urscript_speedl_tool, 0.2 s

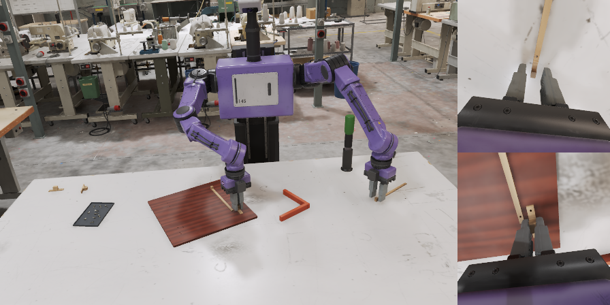R -25 773 1178, 0 100 0, 90 0 44, 11. L 476 780 1198, 0 100 0, 58 0 -82, 27. Base. Camera 1562, -3 43 90, 100 7 0

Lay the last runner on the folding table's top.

speedl(in_tool([0.000, 0.002, 0.003, 0.00, 0.00, 0.00]), a=5) # right
rq_move(255) # right
speedl(in_tool([-0.003, 0.002, 0.007, 0.00, 0.00, 0.00]), a=5) # left
rq_move(182) # left
set_base([0.000, 0.000, 0.00])
